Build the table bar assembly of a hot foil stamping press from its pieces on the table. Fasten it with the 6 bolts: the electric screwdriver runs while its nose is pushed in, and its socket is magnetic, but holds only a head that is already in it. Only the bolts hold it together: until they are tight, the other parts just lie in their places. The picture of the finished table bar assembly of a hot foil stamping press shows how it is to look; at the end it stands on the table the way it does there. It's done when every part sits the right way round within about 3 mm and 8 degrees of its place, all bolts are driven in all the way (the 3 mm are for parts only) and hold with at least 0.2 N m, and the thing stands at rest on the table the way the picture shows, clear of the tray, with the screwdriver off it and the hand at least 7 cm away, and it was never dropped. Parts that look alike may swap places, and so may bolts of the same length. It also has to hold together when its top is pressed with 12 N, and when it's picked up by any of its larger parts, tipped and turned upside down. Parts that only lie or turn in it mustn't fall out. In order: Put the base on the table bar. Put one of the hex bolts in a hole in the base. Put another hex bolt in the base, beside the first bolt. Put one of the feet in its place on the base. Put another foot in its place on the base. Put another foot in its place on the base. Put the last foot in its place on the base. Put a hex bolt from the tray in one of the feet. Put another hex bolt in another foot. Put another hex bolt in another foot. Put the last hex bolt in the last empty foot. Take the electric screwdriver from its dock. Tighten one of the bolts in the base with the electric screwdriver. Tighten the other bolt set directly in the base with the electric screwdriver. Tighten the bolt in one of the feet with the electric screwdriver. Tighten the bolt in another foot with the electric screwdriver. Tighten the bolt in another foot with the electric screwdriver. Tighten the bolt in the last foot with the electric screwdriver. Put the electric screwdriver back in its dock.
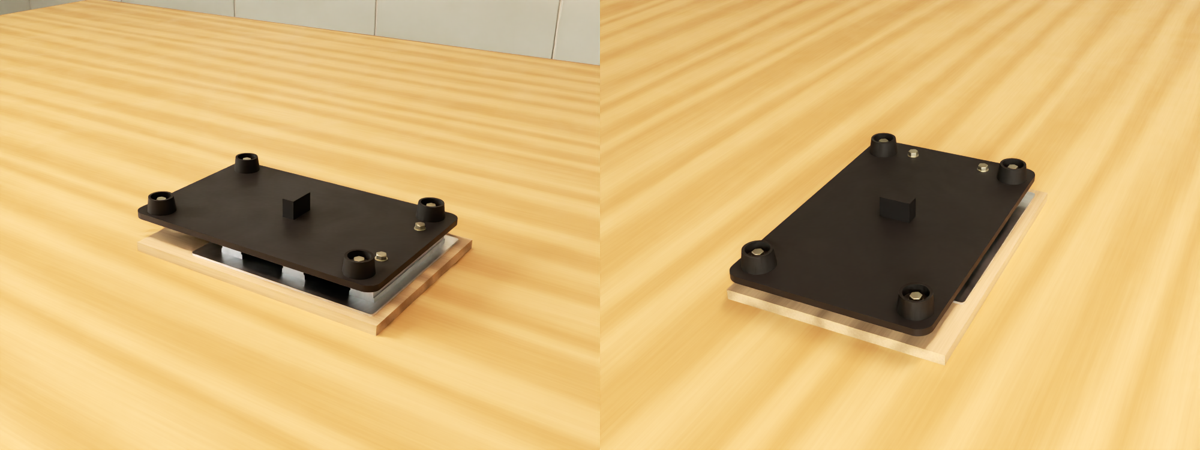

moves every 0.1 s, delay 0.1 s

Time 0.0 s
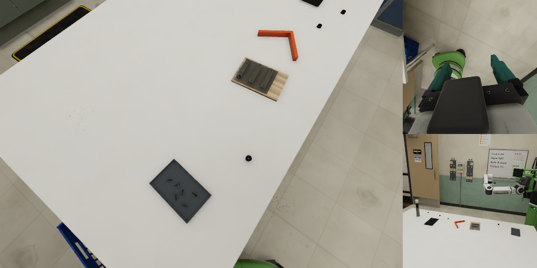C569 R658558245500600500600500498094e596534287 E501569

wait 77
E499499
E486491
E459473
E430454
E413443
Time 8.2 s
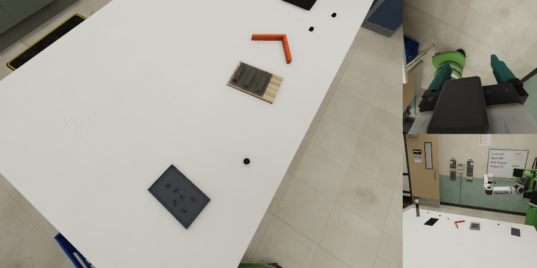C566 R657559254500600500600500504094e593534292 E497567

E417446
E442462
hold
hold
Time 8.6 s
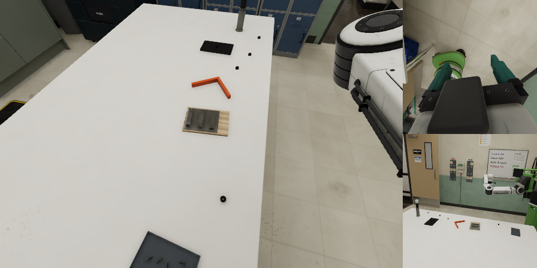C553 R641563302500600500593500538094e568538316 E477554

hold
hold
hold
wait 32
B500499501
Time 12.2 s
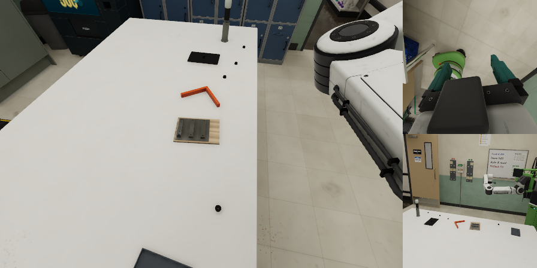C552 R638563308500600500591500542094e564539318 E475552

B501495503
B503490505
B504486508
B504482511
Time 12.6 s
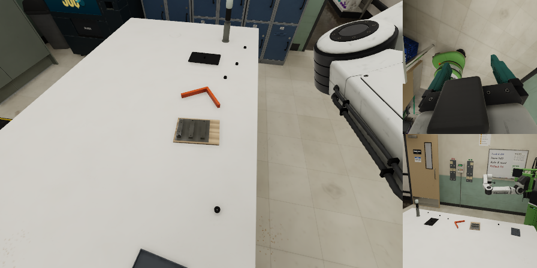C552 R638563308500600500591500542094e564539317 E475552

B506477513
B507472516
B508468518
B510464521
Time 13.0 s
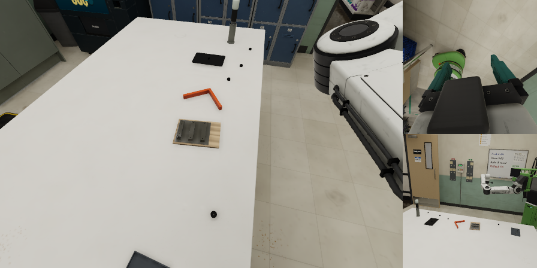C552 R638563308500600500591500542094e564539317 E475552

B511459523
B512455525
B513452528
B514449530
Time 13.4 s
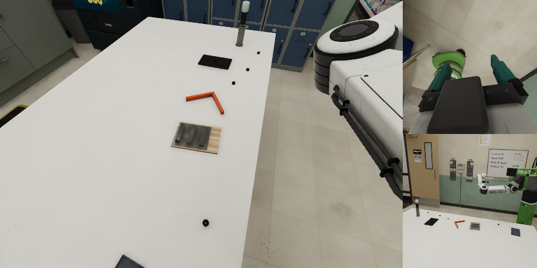C552 R638563308500600500591500542094e563539317 E475552

B514446531
B515443533
B517440535
B518437536
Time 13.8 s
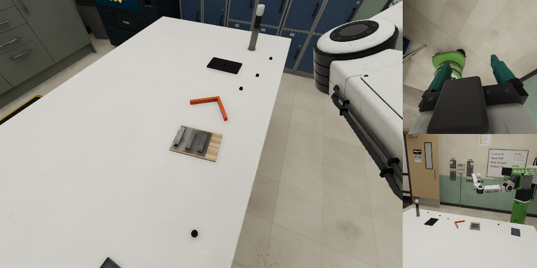C552 R638563308500600500591500542094e563539316 E475552

B518435537
B518434538
B519433539
B519431540
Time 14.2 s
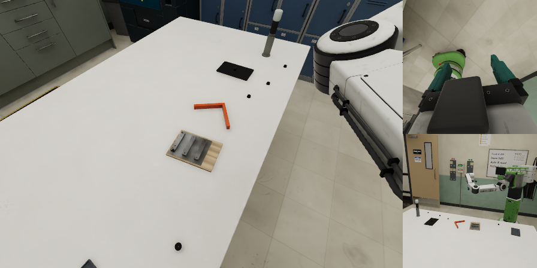C552 R638563308500600500591500542094e563539316 E475552

R500500500 B519430540
B520429540
B520429541
B520429541
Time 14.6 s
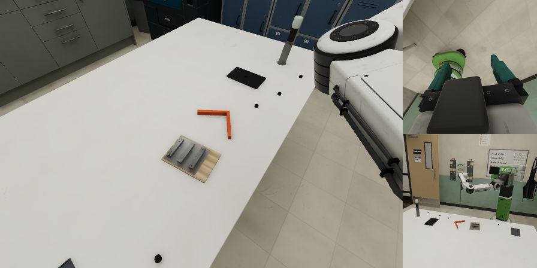C552 R638563308500600500591500542094e563539316 E475552

B520430540
B520431540
B519431540
B519432539
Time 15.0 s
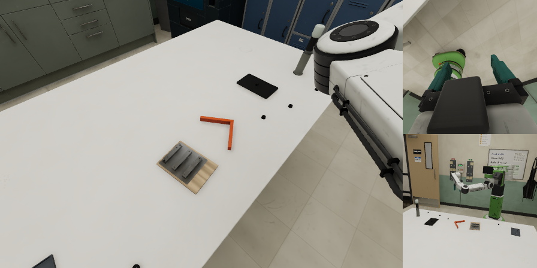C552 R638563308500600500591500542094e563539316 E475552

B518434538
B518436537
B517438535
B516441534
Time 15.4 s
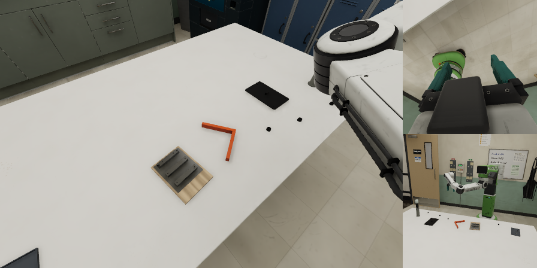C552 R638563308500600500591500542094e563539316 E475552

B516444533
B515447531
B513450529
B512453526
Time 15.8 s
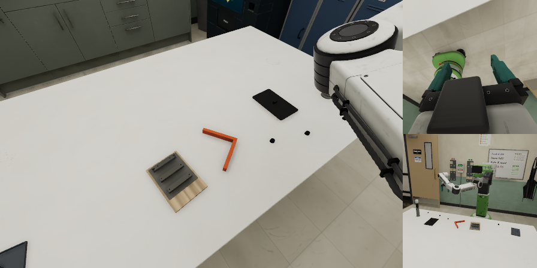C552 R638563308500600500591500542094e563539316 E475552

B512456524
B511460523
B509465521
B508469518
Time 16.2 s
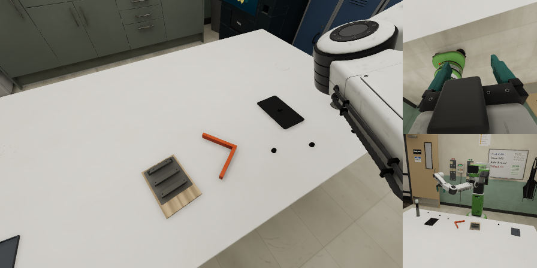C552 R638563308500600500591500542094e564539317 E475552

B507473515
B506478512
B504483510
B503487508
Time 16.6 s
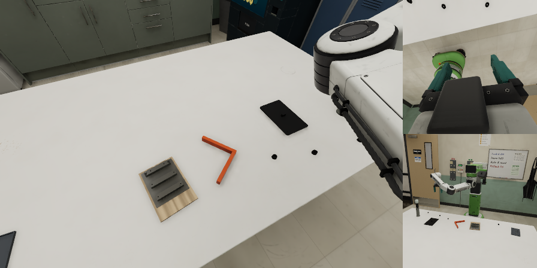C552 R638563308500600500591500542094e564539317 E475552

B502492505
hold
hold
hold
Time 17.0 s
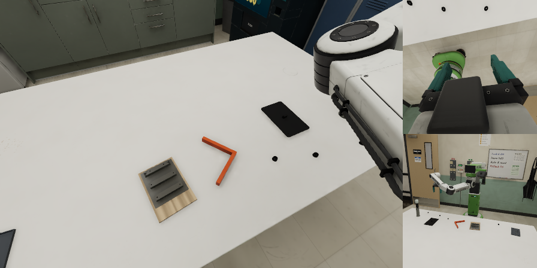C552 R638563308500600500591500542094e564539318 E475552

hold
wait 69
R502498503500499499500
R506495509501498497500
R511491516503496494500e503503500
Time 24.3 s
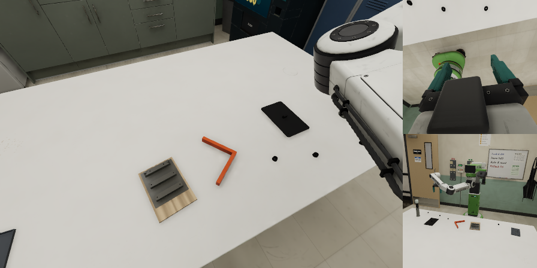C552 R638563308500600500591500542094e564539318 E475552

R515486525504493491500e504505499
R517482534505491489500e504506499
R517478543506489487500e504505499
R516477550506487486500e505507499
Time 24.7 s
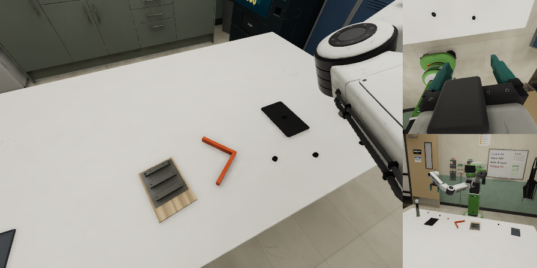C552 R644558318512599505586487550094e565540318 E475552

R512474558506484485500e506507498
R505476564505482485500e506509498
R496480570504481486500e505510498
R488487572503480488500e505511498
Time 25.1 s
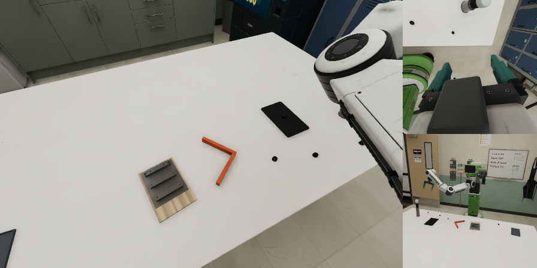C552 R649548342530594517568467566094e568543317 E475552

R479494573502479489500e505511497
R472505570500478491500e505513497
R466517565498479494500e505513497
R462529557496480497500e505514496
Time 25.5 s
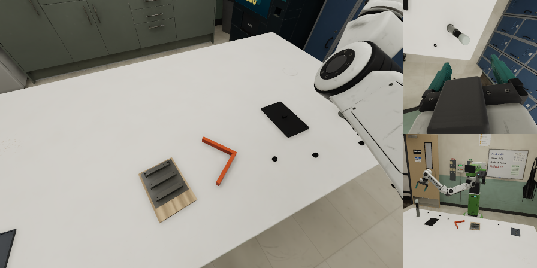C552 R642545372538588528539457581094e571547316 E475552

R461537548494482498500e504513496
R462546539493484500500e504514496
R465550529492486501500e504513496
R470551519492489502500e503512496
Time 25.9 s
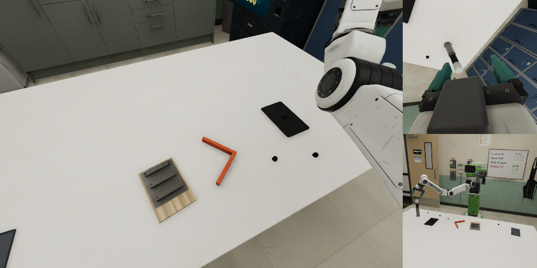C552 R626560393533590529515465592094e573552315 E475552

R474549512492491503500e503511497
R479545506492494503500
R484536503494495503500e502508498
R488527501496497502500
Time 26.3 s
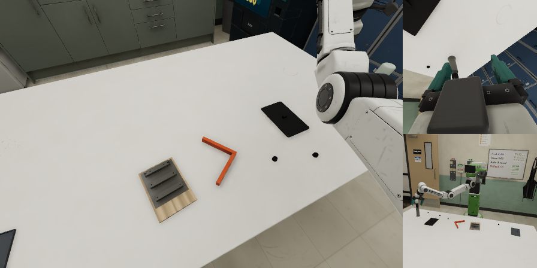C552 R615581399527594521504477597094e573556313 E475552

R494520499497498502500
R496510499498499501500
hold
hold
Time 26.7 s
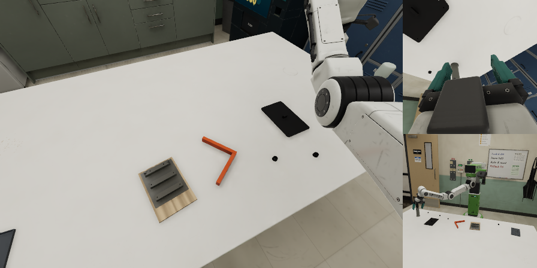C552 R612589399524596517501483598094e573558313 E475552

hold
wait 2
R500499500e504501499
R501496502501500500500
R503492505503500501500
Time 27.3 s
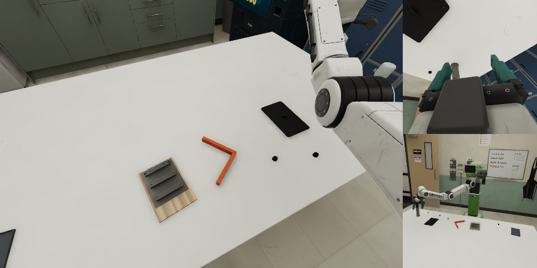C552 R611589399524596517501482598094e574558313 E475552

R503488509506500501500e508498499
R505484511508500501500e513499498
R505480513509500502500e516497498
R504475515510500502500e518494498
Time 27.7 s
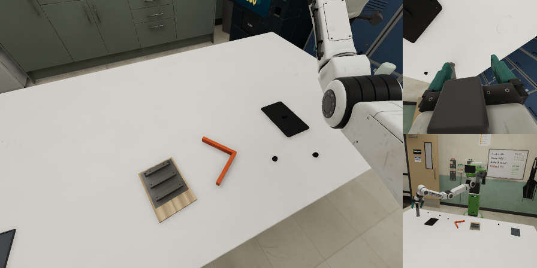C552 R613585403523594524501475597094e577557312 E475552

R503473517511499502500e520494497
R501472517512498503500e522494495
R498473515512497504500e525494494
R494475513511496505500e527493492
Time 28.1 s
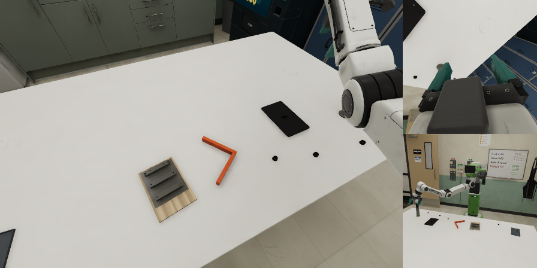C552 R614574410520590539501460592094e585554311 E475552

R489480511508494505500e528493492
R481485508505492504500e526491492
R472490503502489501500e521490493
R465496498498486499500e518488494
